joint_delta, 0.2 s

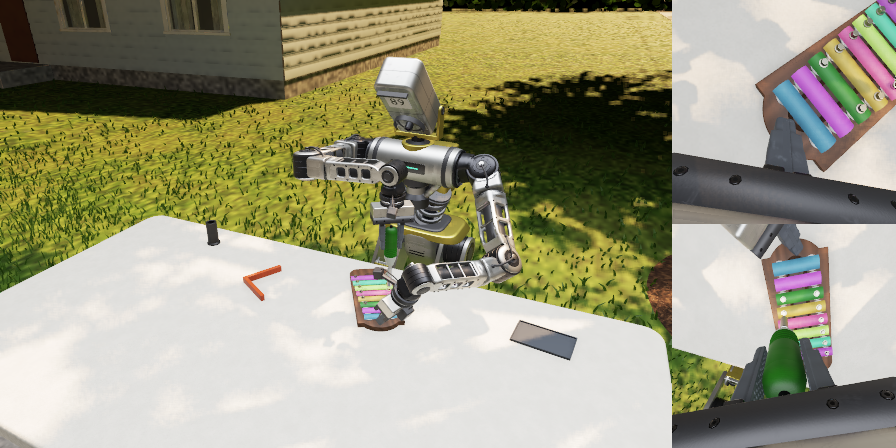R joints 97 2 -84 92 -83 96 51, 362 75 194, 0 0 -100, 64 -77 0, 36. L joints 47 29 -42 79 -101 91 110, 483 114 29, -12 -52 -84, -97 23 0, 0. Torso joints 338. Base. Camera 1456 612 835, -75 -50 -43, -54 84 -2

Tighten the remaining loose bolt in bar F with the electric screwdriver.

R495515498545497493529490 L498499498497497498498500 B500500500
